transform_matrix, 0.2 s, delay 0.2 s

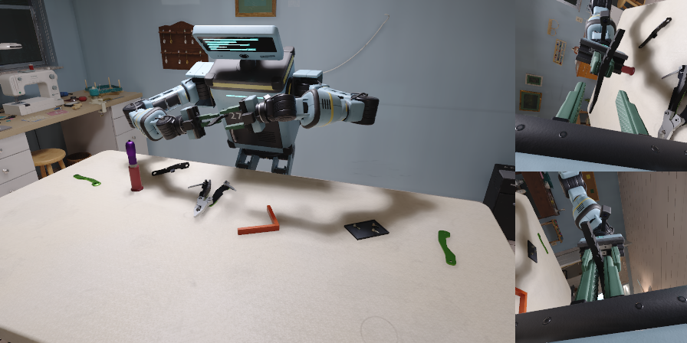R 489 18 296, 0 97 25, 0 -25 97, 10. L 513 68 303, 0 -97 -26, -11 26 -96, 45. Base. Camera 1523 535 601, -86 -30 -40, -33 94 0
right matrix: -1.000 0.004 0.003 0.489 0.002 -0.250 0.968 0.018 0.004 0.968 0.250 0.296; gripper: 0.010
left matrix: -0.994 -0.112 -0.002 0.513 -0.027 0.259 -0.966 0.068 0.109 -0.959 -0.260 0.303; gripper: 0.045
base: 0.000 0.000 0.000

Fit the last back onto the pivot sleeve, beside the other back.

right matrix: -1.000 0.004 0.003 0.489 0.002 -0.251 0.968 0.018 0.004 0.968 0.251 0.296; gripper: 0.000
left matrix: -0.994 -0.105 -0.001 0.514 -0.026 0.253 -0.967 0.038 0.102 -0.962 -0.254 0.297; gripper: 0.022
